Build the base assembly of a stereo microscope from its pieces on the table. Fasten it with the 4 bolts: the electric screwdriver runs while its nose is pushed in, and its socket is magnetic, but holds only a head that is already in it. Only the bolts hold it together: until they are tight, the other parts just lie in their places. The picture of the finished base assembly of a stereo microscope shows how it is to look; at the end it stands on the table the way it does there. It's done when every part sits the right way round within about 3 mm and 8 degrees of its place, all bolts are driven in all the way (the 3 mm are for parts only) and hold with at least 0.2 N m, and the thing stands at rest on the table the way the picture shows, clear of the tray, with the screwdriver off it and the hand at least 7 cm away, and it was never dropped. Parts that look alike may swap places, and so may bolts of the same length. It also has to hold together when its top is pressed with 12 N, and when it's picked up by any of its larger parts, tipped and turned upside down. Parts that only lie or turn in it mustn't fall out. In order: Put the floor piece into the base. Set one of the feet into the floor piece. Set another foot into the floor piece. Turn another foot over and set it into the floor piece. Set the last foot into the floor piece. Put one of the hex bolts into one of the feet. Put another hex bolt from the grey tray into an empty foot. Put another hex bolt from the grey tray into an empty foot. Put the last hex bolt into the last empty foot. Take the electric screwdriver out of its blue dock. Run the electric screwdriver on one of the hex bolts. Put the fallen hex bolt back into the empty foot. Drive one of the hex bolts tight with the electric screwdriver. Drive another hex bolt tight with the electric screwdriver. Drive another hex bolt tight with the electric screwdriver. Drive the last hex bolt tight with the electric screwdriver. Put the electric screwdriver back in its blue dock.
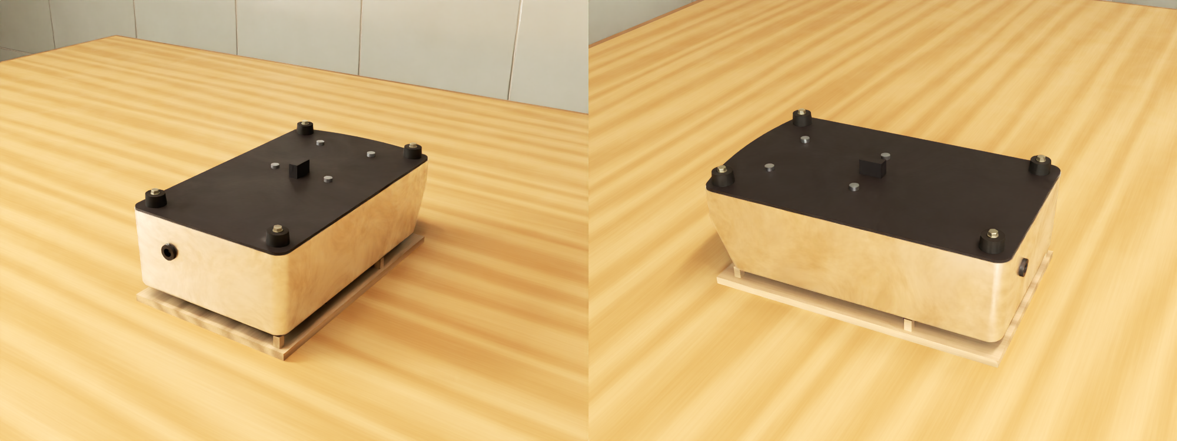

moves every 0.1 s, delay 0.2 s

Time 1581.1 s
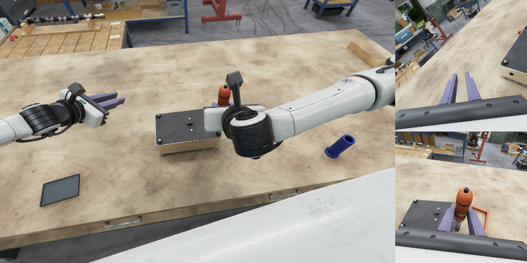C555 R517597345494559580600499508032e592547313 L428612370529551581581532451022e380547253 E484555

hold
hold
hold
hold
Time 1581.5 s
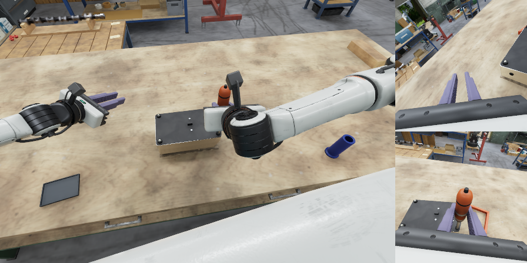C555 R517597345494559580600499508032e592547313 L428612370529551581581532451022e380547253 E484555

hold
hold
hold
hold
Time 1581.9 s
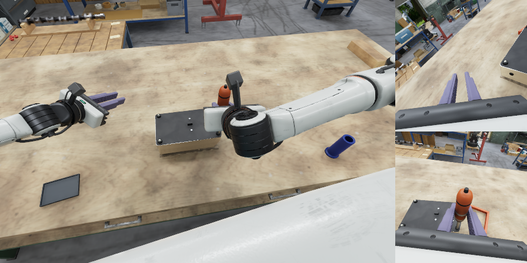C555 R517597345494559580600499508032e592547313 L428612370529551581581532451022e380547253 E484555

hold
hold
hold
hold
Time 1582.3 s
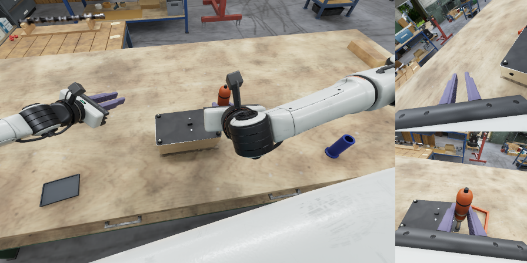C555 R517597345494559580600499508032e592547313 L428612370529551581581532451022e380547253 E484555

hold
hold
hold
hold
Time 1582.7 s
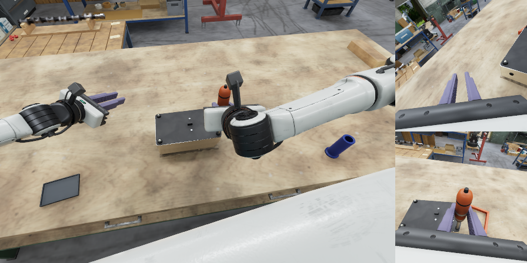C555 R517597345494559580600499508032e592547313 L428612370529551581581532451022e380547253 E484555

hold
hold
hold
hold
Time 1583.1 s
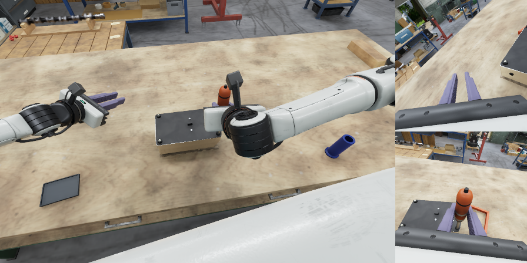C555 R517597345494559580600499508032e592547313 L428612370529551581581532451022e380547253 E484555

hold
hold
hold
hold
